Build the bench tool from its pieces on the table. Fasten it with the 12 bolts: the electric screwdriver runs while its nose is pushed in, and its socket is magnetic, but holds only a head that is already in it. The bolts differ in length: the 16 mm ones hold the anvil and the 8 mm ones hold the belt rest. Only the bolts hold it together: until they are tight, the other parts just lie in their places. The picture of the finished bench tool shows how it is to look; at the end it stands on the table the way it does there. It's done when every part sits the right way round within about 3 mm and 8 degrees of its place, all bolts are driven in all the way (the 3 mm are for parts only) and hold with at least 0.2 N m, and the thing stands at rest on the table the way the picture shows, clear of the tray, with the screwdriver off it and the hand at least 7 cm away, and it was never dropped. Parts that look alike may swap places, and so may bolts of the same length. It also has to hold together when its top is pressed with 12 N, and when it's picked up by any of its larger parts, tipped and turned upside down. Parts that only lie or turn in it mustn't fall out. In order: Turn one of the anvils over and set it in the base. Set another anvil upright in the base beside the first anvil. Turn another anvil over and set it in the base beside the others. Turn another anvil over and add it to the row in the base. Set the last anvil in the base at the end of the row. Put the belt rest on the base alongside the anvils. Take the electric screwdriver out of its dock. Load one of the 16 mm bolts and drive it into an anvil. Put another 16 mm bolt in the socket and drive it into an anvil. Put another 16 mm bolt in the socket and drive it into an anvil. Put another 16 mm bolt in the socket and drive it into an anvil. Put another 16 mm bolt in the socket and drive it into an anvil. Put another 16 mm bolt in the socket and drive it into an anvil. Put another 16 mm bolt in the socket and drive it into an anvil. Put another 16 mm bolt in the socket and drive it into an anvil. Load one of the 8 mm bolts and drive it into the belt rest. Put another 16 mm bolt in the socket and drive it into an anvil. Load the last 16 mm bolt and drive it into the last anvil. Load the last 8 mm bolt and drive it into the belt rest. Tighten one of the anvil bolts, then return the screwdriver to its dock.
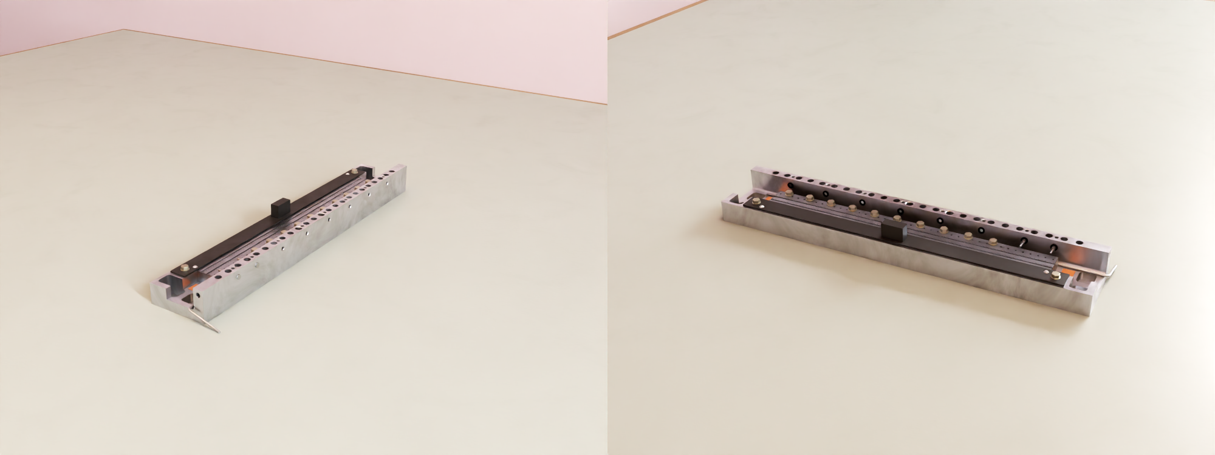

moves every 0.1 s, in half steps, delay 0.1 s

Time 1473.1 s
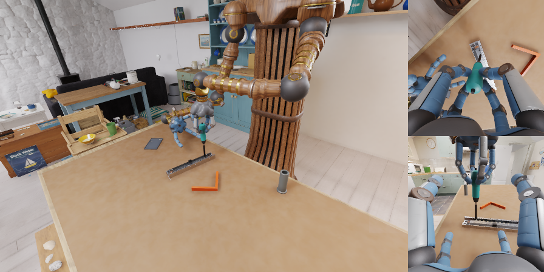C529 R467641526563500422445571455196t500392680i610500679m500607680r390500678e519620615 L490625498495599511582511444028t500523677i524496679m497475679r476502675e583555437

Lt504473483
Lt504473483
Lt504473483
Lt504473483
Lt504473483
Lt504473483
R504498499t500503500i497500500m500498500r504500500 Lt504473483
R506498499t500502501i497500501m500498501r503500501 Lt504473483
R507498496r502500501 Lt504473483
R510498492t500501501i499500501m500498501r502500501 Lt504473483
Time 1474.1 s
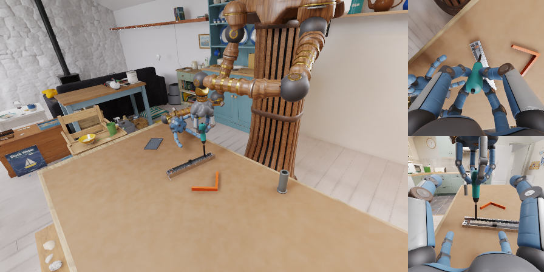C529 R467641526563500422445571455196t500392679i608500679m500608679r393500679e519620615 L490625498495599511582511444028t500523677i524496679m497475679r476502675e583555436

R512498489t500501500i499500500 Lt504473482
R514500487 Lt504473482
R516500486 Lt504473483
R517498484 Lt504473483
R517498482 Lt504473483
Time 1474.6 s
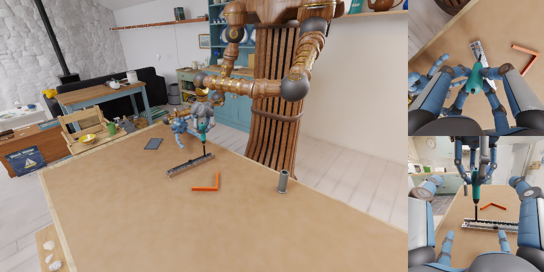C529 R470641523563500422445571455194t500393680i606500680m500606680r395500680e521621614 L490625498495599512582511444028t500523677i524496679m497475679r476502675e583555437

R517498482 Lt504473482
R515498485 Lt504473482
R515500485 Lt504473483
R515500485 Lt504473483
R517498484 Lt504473483
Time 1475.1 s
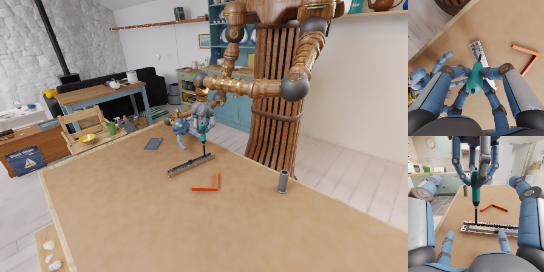C529 R473641518563500422445571455194t500393680i606500679m500606680r395500680e523621612 L490625498495599512582511444028t500523677i524496679m497475679r476502675e583555437

R517498484 Lt504473482
R517498484 Lt504473482
R517498484 Lt504473482
R517498484 Lt504473483
R517498484 Lt504473483
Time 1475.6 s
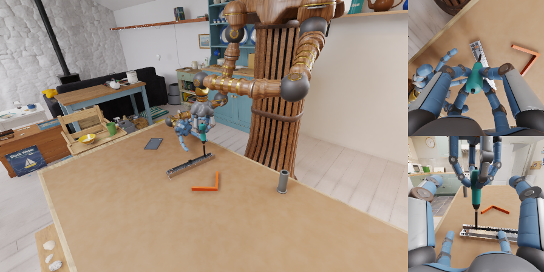C529 R477641513563500423445571455194t500393680i606500679m500606680r395500680e526622611 L490625498495599512582511444028t500523677i524496679m497475679r476502675e583555437

R517498484 Lt504473482
R517498482 Lt504473482
R516498480 Lt504473482
R518498478 Lt504473482
R523498475 Lt504473482
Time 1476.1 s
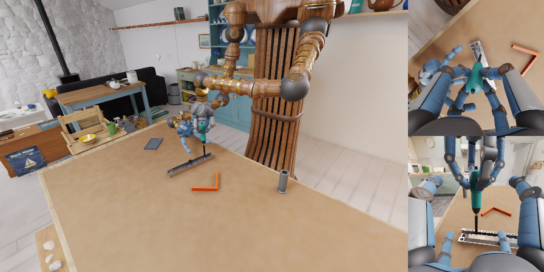C529 R481641508563500423445571455194t500393680i606500679m500606680r395500680e528622610 L490625498495599512582511444028t500523677i524496679m497475679r476502675e583555437

R528498469 Lt504473482
R530498469 Lt504473482
R529500471 Lt504473482
R522500477 Lt504473482
R513498485 Lt504473482
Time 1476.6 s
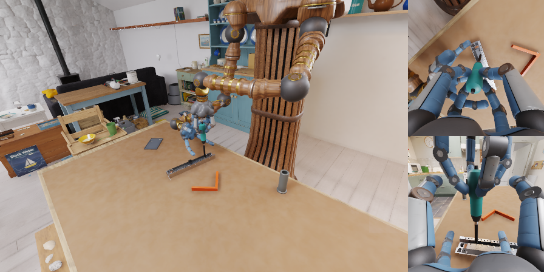C529 R488641500563500423445571455194t500393680i606500679m500606680r395500680e531623608 L490625498495599512582511444028t500523677i524496679m497475679r476502675e583555437

R507498492 Lt504473482
Lt504473482
Lt504473482
Lt504473482
Lt504473482
Lt504473482
R502498502t500510503i485500504m500485504r515500504 Lt504473482
Rt500524504i464500505m500464505r535500505 Lt504473482
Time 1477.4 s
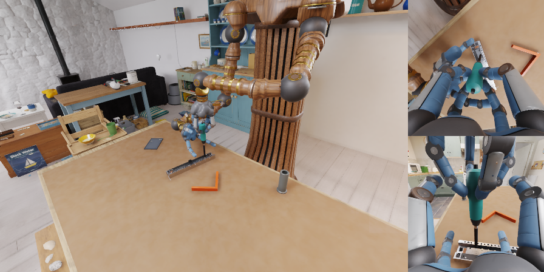C529 R489641498563500422445571455194t500393680i606500679m500606680r395500680e532623608 L490625498495599512582511444028t500523677i524496679m497475679r476502675e583555437

Rt500537504i445500503m500445502r555500502 Lt504473482
Rt500533500i451500497m500451496r549500496 Lt504473482
Rt500525496i466500492m500466492r534500492 Lt504473482
Rt500537486i461500478m500462478r538500478 Lt504473482
Rt500535485i470500481m500470481r530500481 Lt504473482
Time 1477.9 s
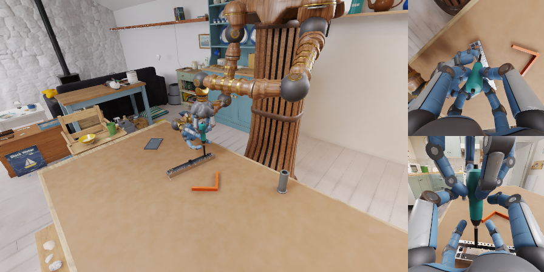C529 R489641498563500422445571455089t500437682i545500680m500545680r456500680e532623608 L490625498495599512582511444028t500523677i524496679m497475679r476502675e583555437

Rt500540484i467500481m500467481r533500481 Lt504473482i457502469
Rt500522492i475499488m499478490r524501489 Lt504473482i459502471
Rt500517494i475499488 Lt504473482
Ri474498486m498477488r524501487 Lt504473482i458502469
Rm498477486 Lt504473483i457502469
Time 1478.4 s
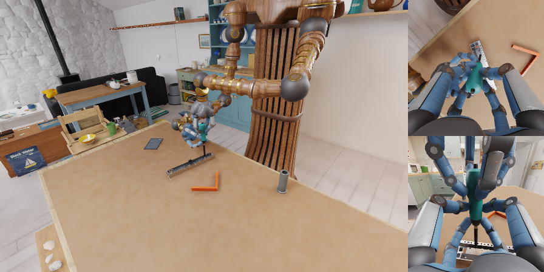C529 R489641498563500422445571455038t500468673i528502672m502526671r473499671e532623608 L490625498495599512582511444028t500523677i524496679m497475679r476502675e583555436

Ri473498484r525502485 Lt504473482
Lt504473482i458502470
Rm498477486 Lt504473482
Lt504473483m500543470
Lt504473482r541497467
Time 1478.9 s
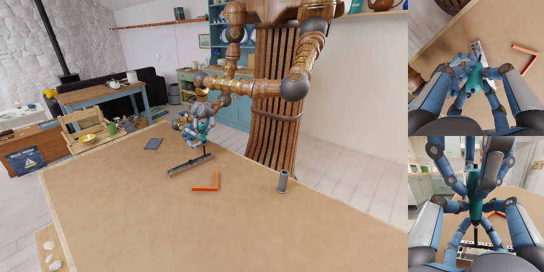C529 R489641498563500422445571455038t500468673i528502672m502525671r473499671e532623608 L490625498495599512582511444028t500523677i524496679m497475679r476502675e583555436

Rr525503485 Lt504473482i458502469
Lt504473482
Lt504473482
L502498500t504473482
R502502502 L502500500t504473482
R502504502r525503485 L502504500t504473482
R502504502 L502504500t504473482
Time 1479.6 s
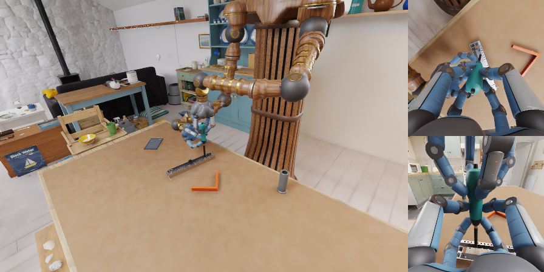C529 R489642498563500422445571455038t500468673i528502672m502526671r474499671e532623608 L490625497495599512582511444028t500523677i524496679m497475679r476502675e583555437

R502504502m497476485r525504485 L502504500t504473483
R504504501 Lt504473483
R504504501 L504500501t504473483i458501470
R502506502 Lt504473483
R502508502 L502502500t504473483i457501469
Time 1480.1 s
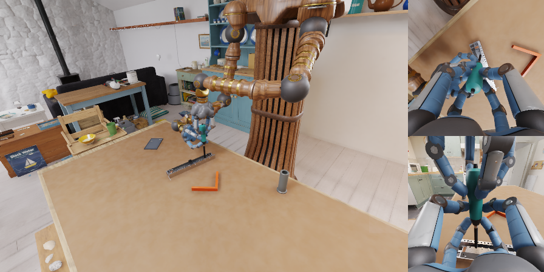C529 R489643498563500422445571455038t500468673i529502672m502525671r474499671e531623608 L490626498495599512582511444028t500523677i524496679m497475679r476502675e584556437

Lt504473483
Rm496477486 L502500500t504473482i458501469
Rr524505486 L502500500t504473483
L502502500t504473483
R502504502r524506485 Lt504473483
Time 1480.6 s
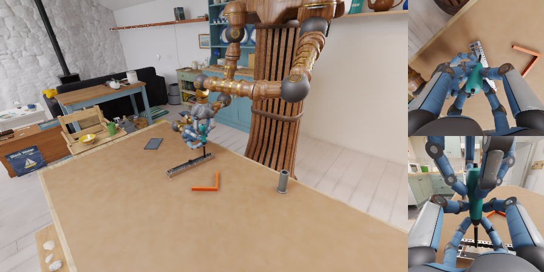C529 R489644498563499422445571455037t500468673i529502672m502525671r474498671e531623608 L490627497495599512582511444028t500522677i524496679m497475679r476502675e584556437

L502502500t504473483
R502504502 Lt504473483m500543470
L502502502t504473483
R502504502 Lt504473482
Rt500515492 Lt504473482
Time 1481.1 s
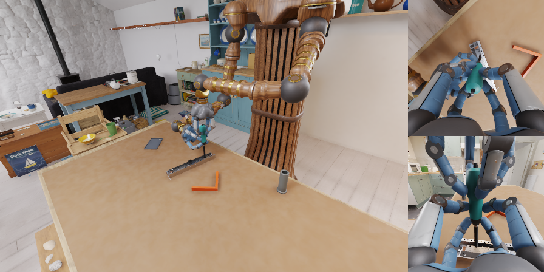C529 R489644498563500422445571455037t500468673i529502672m502525671r474499671e531623608 L490627497495599512582511444028t500522677i524496679m497475679r476502675e584556437

R502504502m495477485 L502502500t504473483i457502469
Rr524507485 Lt504473483
R502504502 L502502500t504473483i458502470r541498468
R502506502 Lt504473483
L502504500t504473482
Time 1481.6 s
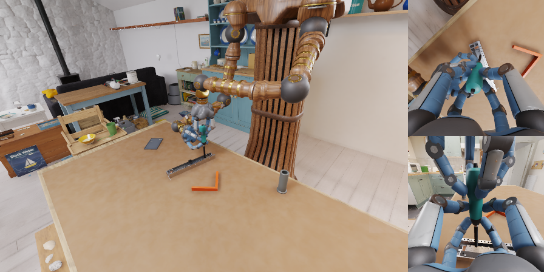C529 R489645498563499422445571455037t500468673i529502672m502525671r474498671e531623608 L490628498495599512582511444028t500522677i524496679m497475679r476502675e584557437

Lt504473482i457502469
L502502500t504473482
Lt504473483i458502470
R502506502t500515493r524508485 Lt504473483
Rm494477485 L502502500t504473482i458502469
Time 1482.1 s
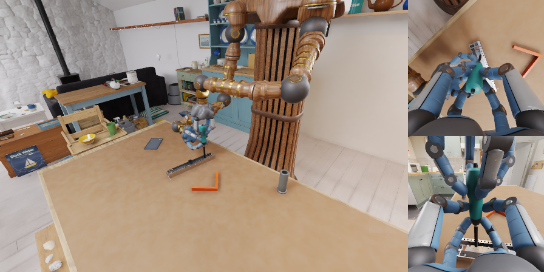C529 R489645498563499422445571455037t500468673i529502672m502525670r474498671e531623608 L490628497495599512582511444028t500522677i524496679m497475679r476502675e584557437

Ri472499483 Lt504473482i457502469
L502504500t504473482
Lt504473482i458501469
R502506502i472498483 Lt504473483i458501470
Lt504473483
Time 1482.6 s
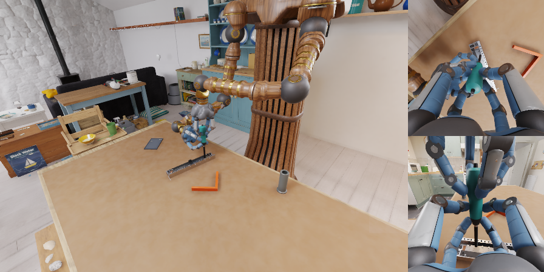C529 R489645498563499423445571455037t500468674i529502672m503525670r475498671e530623608 L490628497495599512582511444028t500522677i524496679m497475679r476502675e584557437

Lt504473483i457502469
Rm493477485r524509485 Lt504473482
Rt501514493 Lt504473482i458502469
R502506502t501514493 Lt504473483
Rt501514493 L502502502t504473482
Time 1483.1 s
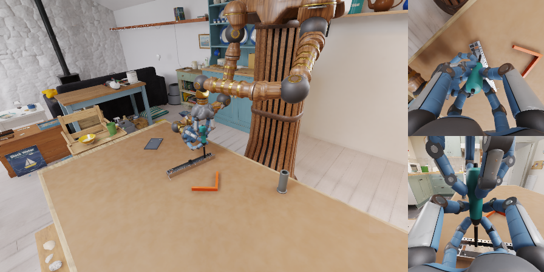C529 R489645498563499423445571455037t500468674i529502672m502525670r475498671e530623608 L490628497495599512582511444028t500522677i524496679m497475679r476502675e584557437

Rt501514493 L502504502t504473482
Rt501514493 Lt504473482
Rt501514493 Lt504473483
R502506502t501514493 Lt504473483
Rt501514493r523510485 Lt504473482
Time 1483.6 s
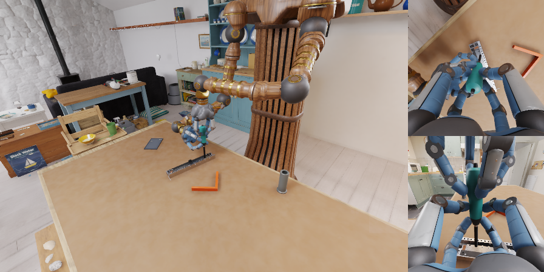C529 R489646498563499423445571455037t500468674i529502672m502525670r475498671e530623608 L490628498495599512582511444028t500522677i524496679m497475679r476502675e584557437

Rt501514493 L502504500t504473482
Rt501514493 Lt504473482
Rt501514493m492476485 Lt504473483
R504506501t501514493 Lt504473483
Rt501514493 Lt504473482
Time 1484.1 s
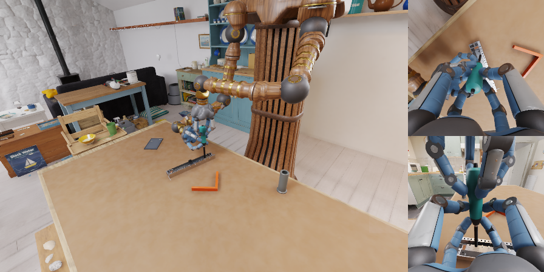C529 R489646498563499423445571455037t500468674i529502672m502525670r475499671e530623608 L490629497495599512582511444028t500522677i524496679m497475679r476502675e584557437

Rt501514493 L502504500t505473483
R502506502t501513494i471497482m492475484r522510487 Lt504473483i456504467r541495469
Rt501512494m491475482 Lt504473482m504543470
R504506501t501512494i472495482r522511487 Lt504473482
Rt501513494 Lt504473483i458505469
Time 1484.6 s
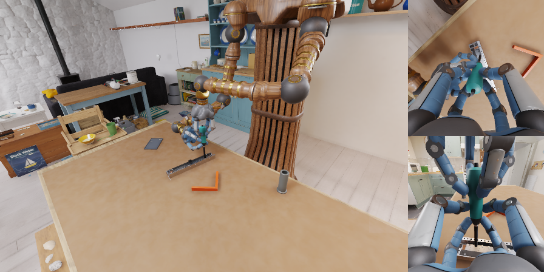C529 R489646498563499422445571455036t500469673i528503672m503524671r475499671e530623608 L490629497495599511582511444028t500522677i523495678m495475679r476503675e584557437

Rt501513493m491476483 Lt504473483i459504470
R504506501t501513493 Lt504473482i459504470
Rt501513493r522512486 Lt504473483
Rt501513493 Lt504473483i458504470r541495469
Rt501513493m490476483 Lt504473483
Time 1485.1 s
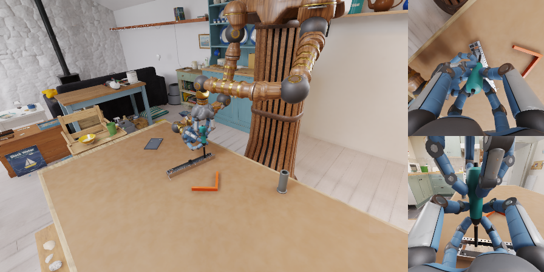C529 R489646498563499422445571455036t500469674i528503672m503524671r475498671e530623608 L490629497495599511582511444028t500523677i523495679m496475679r476503675e584557437

Rt501513493 Lt504473483
Rt501513493i472495482 Lt504473483
Rt501513493r522513486e519502463 Lt504473483i458505470m503543470e538798725
Rt501513493 Lt504473483
R510510500t500516491i476497486m498480488r522502487 Lt500471481i457504467m504545466r539497473
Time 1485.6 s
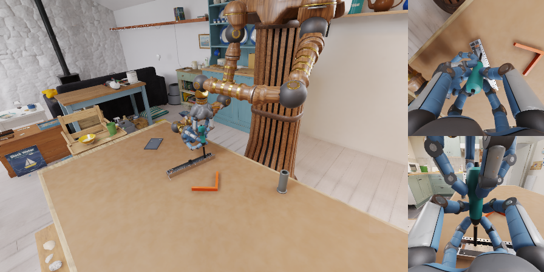C529 R488645499563499422445570455035t500469673i527503671m502523670r475497671e530623607 L488628499493599511580512441028t500523677i524497679m496475680r476503676e584563440

Ri477497488m498481489
Lm503545465
Ri476497487
Ri474497485
Ri472497482m494479486r518503490 Li458506468m507544467
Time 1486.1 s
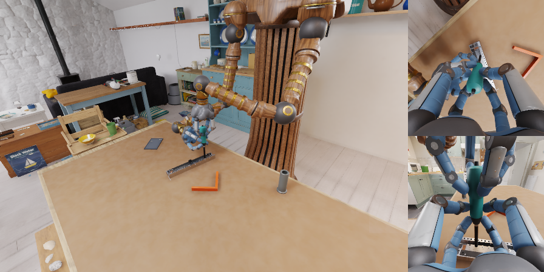C529 R489646498563499423445570455034t500470672i529504673m505524671r478497669e533623603 L490629497495599512582511444027t500523677i523494678m493476679r476506675e589594465

Rt500513493 Lm508544467r539493473
hold
Rt500514492m494480487
R502504502502500500500t500515492i473497483
hold
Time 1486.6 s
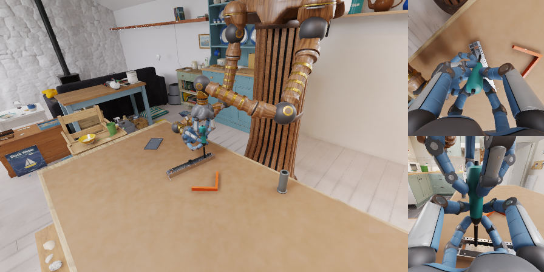C529 R489646498563500422445570455034t500470673i528503672m505523670r477496670e533623603 L490629497495599511582511444028t500523677i523496679m496475679r476504676e589594465

hold
hold
Rr518504490
hold
Rm493480488
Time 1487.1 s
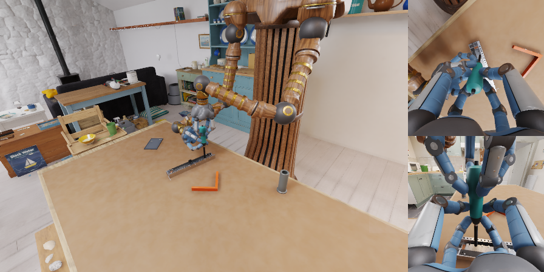C529 R489646498563500423445570455034t500470673i528503672m505523670r477496670e533623603 L490629497495599511582511444028t500523677i523496679m496475679r476504676e589594465

Ri472498483 Lm505544467
hold
hold
hold
Ri472498482
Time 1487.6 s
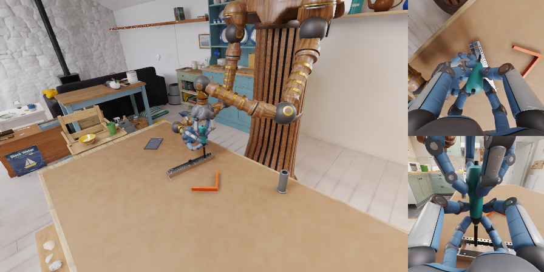C529 R489646498563500422445570455034t500469673i528503672m505523670r477496670e533623603 L490629497495599511582511444028t500523677i523496679m496475679r476504676e589594465

Rr517504490 Lr539496473
hold
hold
Rm493480487
hold
